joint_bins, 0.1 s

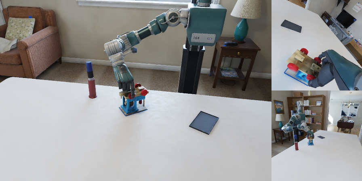R joints 15 61 -2 97 83 -76 -28, 501 -359 113, -5 5 -100, 80 60 0, 54, tips 15 0 125, 15 93 126, 7 44 66, -10 42 59, -21 40 53. Torso joints 643. Base. Camera 1398 -189 662, -85 -13 -51, -16 99 1

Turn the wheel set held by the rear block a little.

122 129 130 135 120 134 129 101 128 128 128 128 128 128 128 128 128 128 128 128 128 128 128 128 128 128 128
